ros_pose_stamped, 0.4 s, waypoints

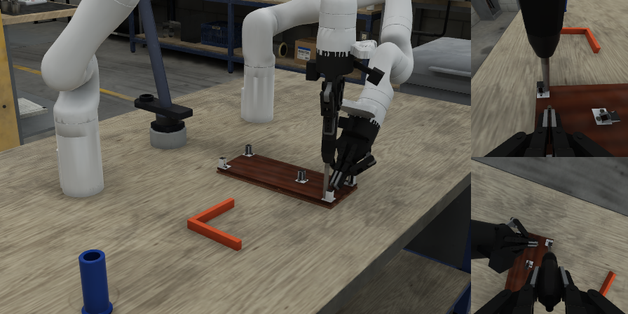R 525 -44 195, 1 0 -100, 32 -95 0, 28. L 519 20 41, 0 -70 -71, -100 0 0, 2. Camera 1074 -1027 571, -58 72 -38, 77 63 1
right_pose: {position: {x: 0.5250, y: -0.0439, z: 0.1950}, orientation: {x: -0.987, y: -0.163, z: -0.005, w: 0.001}}
right_gripper: {position: 0.0281}
left_pose: {position: {x: 0.5189, y: 0.0197, z: 0.0405}, orientation: {x: 0.656, y: -0.654, z: 0.266, w: 0.268}}
left_gripper: {position: 0.0018}

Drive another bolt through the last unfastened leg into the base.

right_pose: {position: {x: 0.5244, y: -0.0440, z: 0.2005}, orientation: {x: -0.987, y: -0.163, z: -0.006, w: 0.002}}
right_gripper: {position: 0.0000}
left_pose: {position: {x: 0.5186, y: 0.0196, z: 0.0390}, orientation: {x: 0.656, y: -0.654, z: 0.266, w: 0.267}}
left_gripper: {position: 0.0000}
